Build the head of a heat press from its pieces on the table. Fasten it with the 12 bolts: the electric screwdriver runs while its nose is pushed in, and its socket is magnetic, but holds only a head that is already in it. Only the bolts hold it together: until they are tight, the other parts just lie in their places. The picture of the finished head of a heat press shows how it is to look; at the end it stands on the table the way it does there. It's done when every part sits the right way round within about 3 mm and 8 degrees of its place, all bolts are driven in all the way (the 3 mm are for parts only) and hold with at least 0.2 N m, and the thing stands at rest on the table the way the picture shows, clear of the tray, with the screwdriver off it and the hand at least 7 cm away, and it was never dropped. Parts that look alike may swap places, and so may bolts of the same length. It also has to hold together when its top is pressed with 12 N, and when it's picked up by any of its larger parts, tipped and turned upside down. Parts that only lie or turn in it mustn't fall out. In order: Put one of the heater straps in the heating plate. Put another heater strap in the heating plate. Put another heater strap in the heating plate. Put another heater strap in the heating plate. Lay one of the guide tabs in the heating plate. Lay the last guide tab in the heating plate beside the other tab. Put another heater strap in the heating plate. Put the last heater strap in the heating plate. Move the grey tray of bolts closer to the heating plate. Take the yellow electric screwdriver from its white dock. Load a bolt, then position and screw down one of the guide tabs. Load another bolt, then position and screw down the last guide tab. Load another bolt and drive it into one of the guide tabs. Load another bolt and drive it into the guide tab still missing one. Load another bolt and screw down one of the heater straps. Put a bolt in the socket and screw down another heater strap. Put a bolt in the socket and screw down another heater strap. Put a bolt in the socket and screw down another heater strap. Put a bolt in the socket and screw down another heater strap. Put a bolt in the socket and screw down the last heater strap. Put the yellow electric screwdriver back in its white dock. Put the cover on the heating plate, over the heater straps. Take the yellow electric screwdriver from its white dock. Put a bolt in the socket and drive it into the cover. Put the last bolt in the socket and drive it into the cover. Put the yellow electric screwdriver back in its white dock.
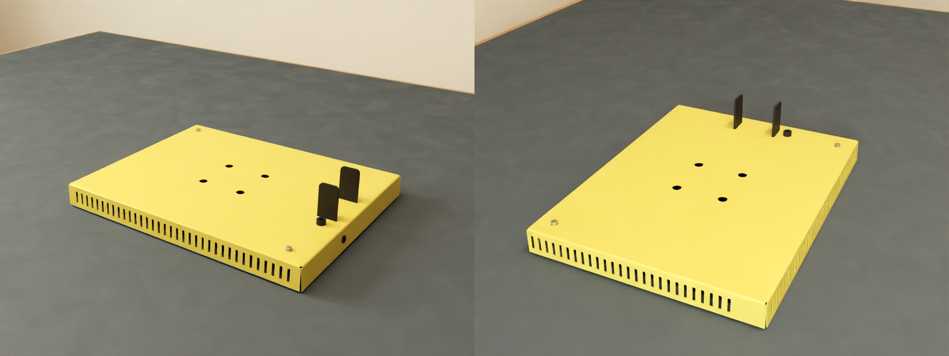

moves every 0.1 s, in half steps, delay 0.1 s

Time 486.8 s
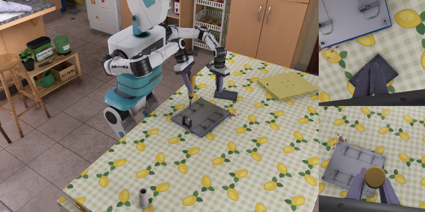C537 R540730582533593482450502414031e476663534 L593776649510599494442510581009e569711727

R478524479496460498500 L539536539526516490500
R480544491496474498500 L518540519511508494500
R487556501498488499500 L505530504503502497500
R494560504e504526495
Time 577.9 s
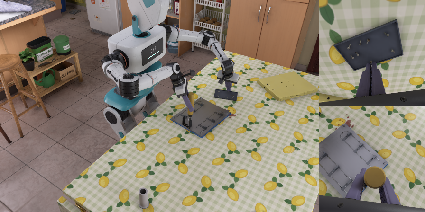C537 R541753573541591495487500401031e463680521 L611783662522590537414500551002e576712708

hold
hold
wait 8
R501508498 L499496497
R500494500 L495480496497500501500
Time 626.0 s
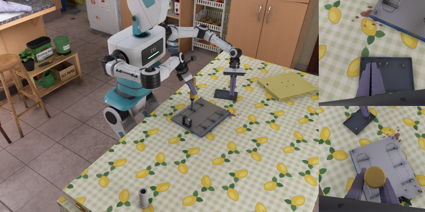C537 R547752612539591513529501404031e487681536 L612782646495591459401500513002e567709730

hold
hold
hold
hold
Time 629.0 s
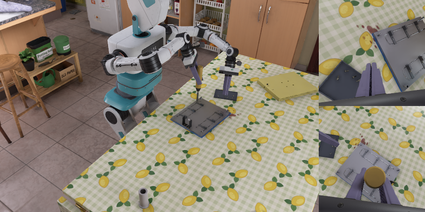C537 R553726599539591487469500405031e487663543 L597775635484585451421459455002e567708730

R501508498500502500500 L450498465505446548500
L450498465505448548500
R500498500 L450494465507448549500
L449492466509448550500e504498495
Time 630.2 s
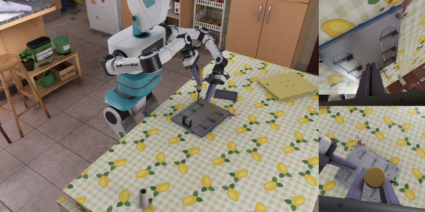C537 R554728597538591486464500407031e487664544 L565771611462567436563469429002e569712725

L456490461514468543500
L461486459510478531500e511500474
L471484463506488516500
L481488474
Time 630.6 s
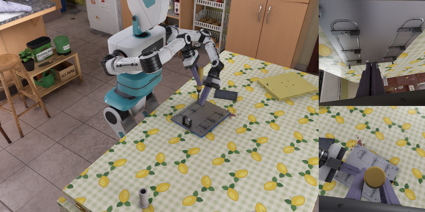C537 R554728597538591485464500407031e487664544 L555769603457561433584500445002e571714720

L491494490
hold
hold
hold
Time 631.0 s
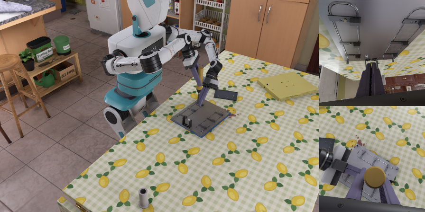C537 R554728597538591486464500407031e487664544 L552768599457560433585502447002e572714718

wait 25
L500496500
L499488502
R498498499500512500500 L499484502
R497498497500536500500 L500488500
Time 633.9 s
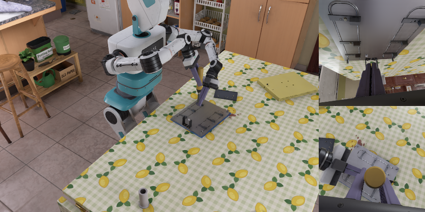C537 R554728597538591486464500407031e487664544 L552767600457560433585502447002e572713718

R495498496498554499500 L500492500499500502500
R495498496498558499500e522480549
R495500496500558500500
R495500496500560500500
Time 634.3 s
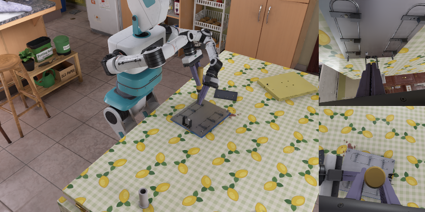C537 R554728597531591473434500424031e491661552 L552765600457560433585502447001e572713718

R493500497500560500500
R492498499500558500500
R492498499500558500500
R494498499500558500500 L500502500
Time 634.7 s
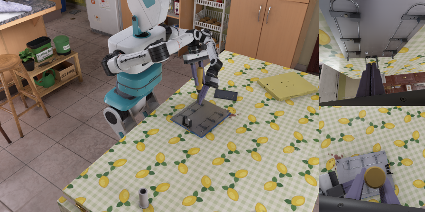C537 R552728595516591462408500461031e496660561 L552765600456560433585502447000e572713718

R496498500499558497500
R500498500500486500500 L500500500
hold
hold
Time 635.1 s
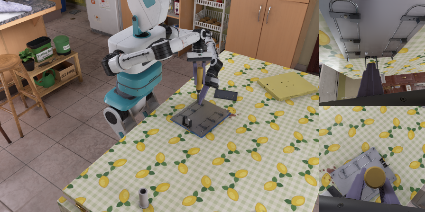C537 R552728595506591459401499484031e499661566 L553765600456560433585502447000e572713718

hold
hold
hold
hold
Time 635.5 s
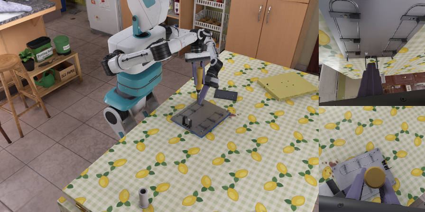C537 R552728595509591460403500477031e498660564 L553765600456560433585502447000e572713718

hold
R500498500500502500500
L500498500500500500514
L500498500500500500509
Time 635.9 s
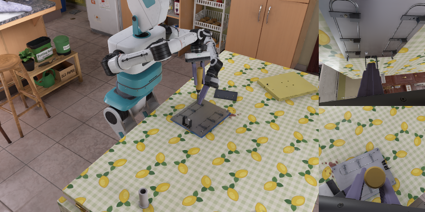C537 R552728595509591460402500478031e498660565 L552765600456560433585502447000e572713718

hold
hold
hold
hold
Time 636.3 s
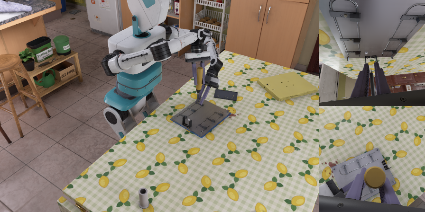C537 R552728595509591460402500478031e498660565 L552764599456560433585502447008e572713718

L503504503
L511516514
L525526527503498499500
L547528543508494497500
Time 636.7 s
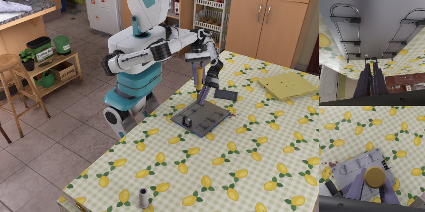C537 R551728595509591460402500478031e498660565 L554767602457560433585502447008e571713719

R505500502500496500500 L566522553513492495500
R523504503502482501500 L578514561518490495500
R541510505505466502500 L584508562520486494500
R560514509505450502500 L585506560521486492500
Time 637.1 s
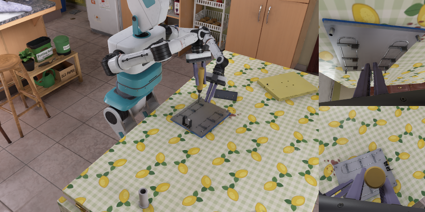C537 R555729596512592462405499469031e499661565 L569771613463569437588504454008e570711725

R571516512506438501500 L585506560519486491500
R575520514504432500500 L584510562519484491500
R578520511501432498500 L585512564519484491500e498478510
R580522512498432495500 L586508562519484491500
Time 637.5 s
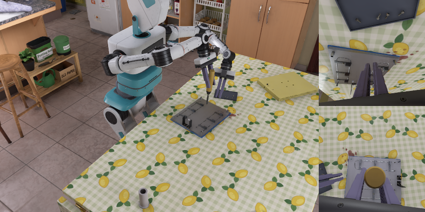C537 R568733598524593473425500434031e500667562 L586772625474578443593505463008e568707728

R576528512497436492500 L587506561519484491500
R564540509497448492500 L587508556519484491500
R548546506498464495500 L582512552517486490500
R527546503499480497500 L568524543515488491500
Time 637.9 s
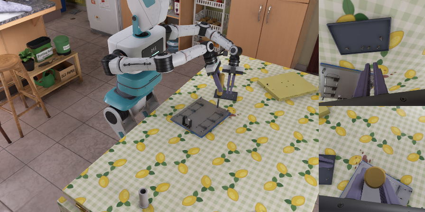C537 R586741600538591486465500406031e502674560 L608774640487588454597502477008e569704728

R510536502 L549536533510490493500
R502518501 L522542519506494496500
L506536507
L499520502
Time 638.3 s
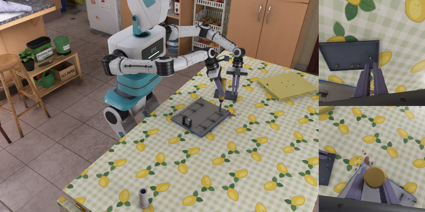C537 R588748600540591488471500404031e503679560 L616782645492591459598500483008e570705726

hold
L500500500
hold
hold
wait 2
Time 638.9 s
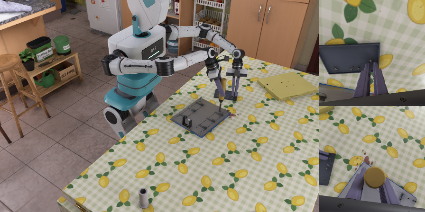C537 R588748600540591488471500404031e503679560 L616784646493591459599500483008e570706726

hold
hold
hold
hold
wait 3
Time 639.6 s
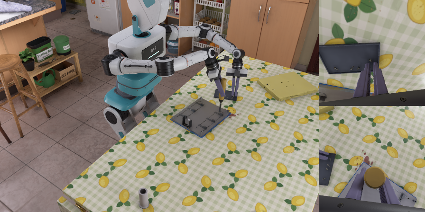C537 R588748600540591488471500404031e503679560 L616784646493591459598500483008e570706726

hold
hold
hold
hold
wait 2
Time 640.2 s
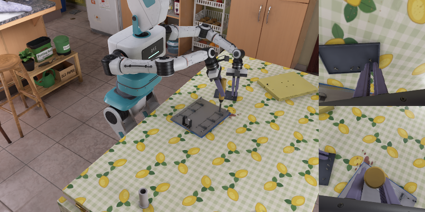C537 R588748600540591488471500404031e503679560 L616784646493591459598500483008e570706726

hold
hold
hold
hold
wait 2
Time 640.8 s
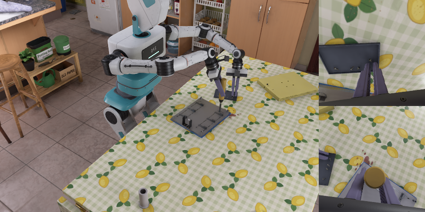C537 R588748600540591488471500404031e503679560 L616784646493591459598500483008e570706726

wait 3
R498500499
R496504498
R495506498
hold
R498502499
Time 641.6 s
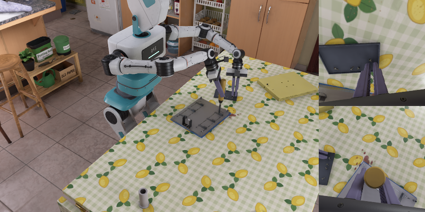C537 R587749600540591488471500404031e503679560 L616784646493591459598500483008e570706726

R498506499
hold
hold
R500498500
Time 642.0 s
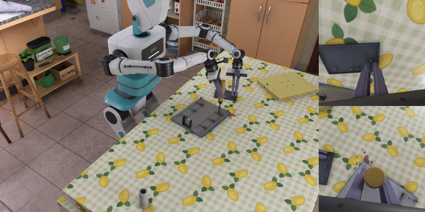C537 R587750600540591489471501404031e503680559 L616784646493591459598500483008e570706726

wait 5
R500502500
R500506500
hold
R499506497
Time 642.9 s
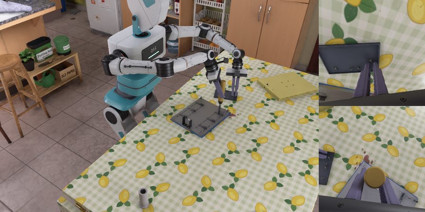C537 R587751600540591489471501404031e503680559 L616784646493591459598500483008e570706726

hold
R501504498498500499500
R500504500
hold
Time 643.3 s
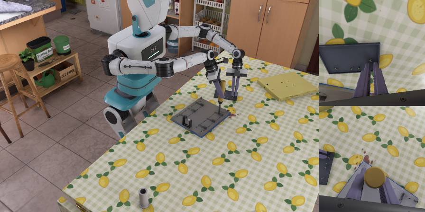C537 R587751600540591489471501404031e503680559 L616784646493591459598500483008e570706726

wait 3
R501506498
R501510498
R501512498
R501514498
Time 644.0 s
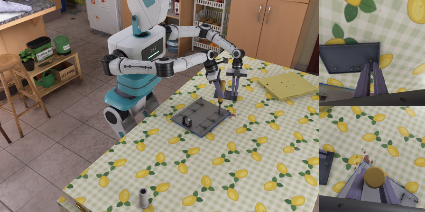C537 R587751600540591488471501404031e503680559 L616784646493591459598500483008e570706726

R500514500
hold
R500512500
R501514498
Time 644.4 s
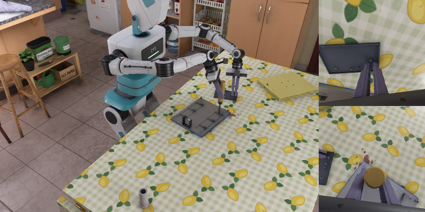C537 R587752600540591488471500404031e503680559 L616784646493591459598500483008e570706726

hold
R501512498
hold
R501514498
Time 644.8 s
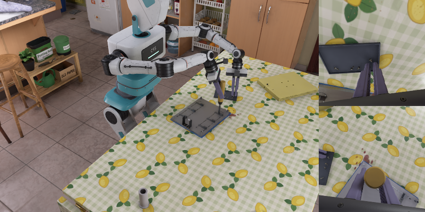C537 R587752600540591488471500404031e503681559 L616784646493591459598500483008e570706726

hold
hold
R501514498
hold
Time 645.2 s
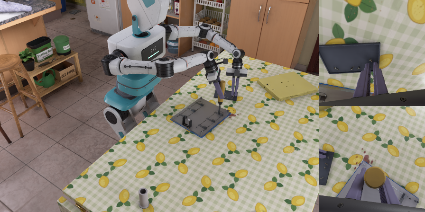C537 R587752600540591488471500404031e503681559 L616784646493591459598500483008e570706726

hold
R501514498
R501516498
hold
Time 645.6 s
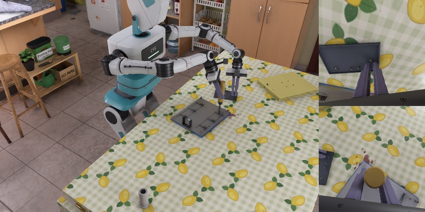C537 R587752600540591488471500404031e503681559 L616783646493591459598500483008e570706726

R498516499
hold
hold
R501516498
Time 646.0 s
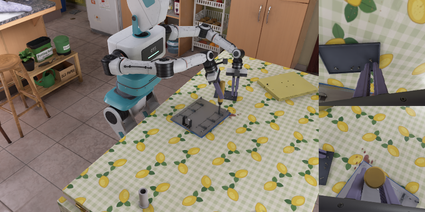C537 R587752600540591488471500404031e503681559 L616783646493591459598500483008e570706726

hold
hold
hold
hold
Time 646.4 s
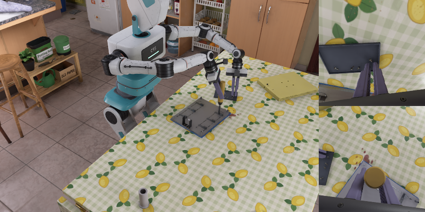C537 R587752600540591488471500404031e503681559 L616783646493591459598500483008e570706726

hold
hold
hold
hold
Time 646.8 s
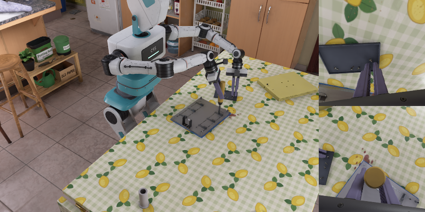C537 R587752600540591488471500404031e503681559 L616783646493591459598500483008e570706726

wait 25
R500512500 L500498500
R498494499 L502482501501502498500
R494470499 L502464501503506497500
R475450493 L495464502510518491500
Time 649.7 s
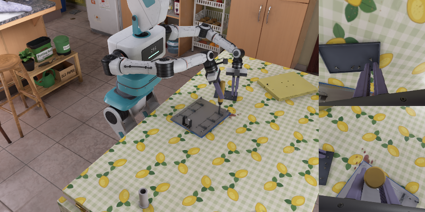C537 R587751600540591488471500404031e503680559 L616782646493591459598499482008e570706726

R451430487 L488472501515532485500
R428436479 L483486503524546480500e514482478
R414448473 L479496502529556480503
R408454470 L479502504532562482500
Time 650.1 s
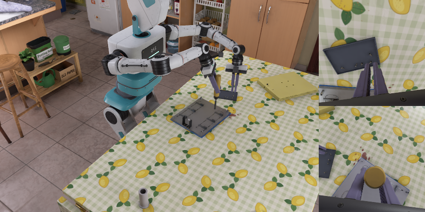C537 R577739597541591488471500404031e497672552 L614776646495596471591493460008e571702724

R409456473 L480506506532560486504
R410456475 L483514503526548490500
R416458478 L490526502520536494500
R434468482500500500500 L495534502512520499500
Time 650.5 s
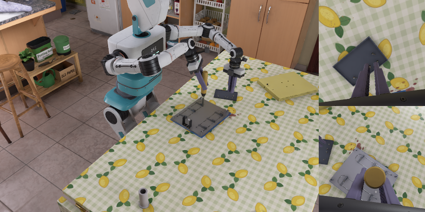C537 R558730592541591488471501404031e484665540 L610777647499600495565497424012e575701716

R455478489 L497534501504508500500
R477488497 L500522500
R494496499
hold
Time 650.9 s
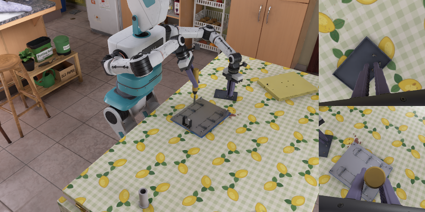C537 R547725589541591488471501404031e477662535 L609783647500600501557500418012e576704713

L500500500
hold
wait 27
L500502500
L496510500
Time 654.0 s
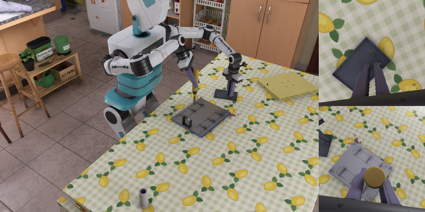C537 R547725589541591488471501404031e477662535 L609784647500600500557500418012e576704713

L494516499
L497516501
L500512500
hold
